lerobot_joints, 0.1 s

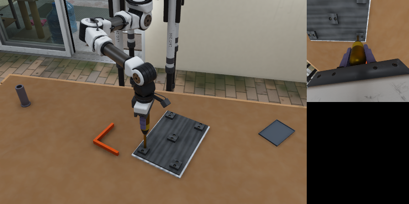R joints 27 102 -96 82 -78 86 -31, 812 142 932, 0 0 -100, 100 -9 0, 35. Torso joints 620. Base. Camera 1552 299 1671, -75 -13 -64, -17 98 1
{"j1.pos": 26.7, "j2.pos": 101.9, "j3.pos": -95.8, "j4.pos": 81.5, "j5.pos": -77.6, "j6.pos": 86.0, "j7.pos": -31.3, "grip.pos": 32, "t1.pos": 619.9, "forward.pos": 0.0, "left.pos": 0.0, "turn_left.pos": 0.0}

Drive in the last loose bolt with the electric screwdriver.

{"j1.pos": 26.8, "j2.pos": 101.5, "j3.pos": -96.1, "j4.pos": 81.5, "j5.pos": -77.7, "j6.pos": 85.6, "j7.pos": -31.0, "grip.pos": 1, "t1.pos": 619.6, "forward.pos": 0.0, "left.pos": -0.1, "turn_left.pos": 0.0}
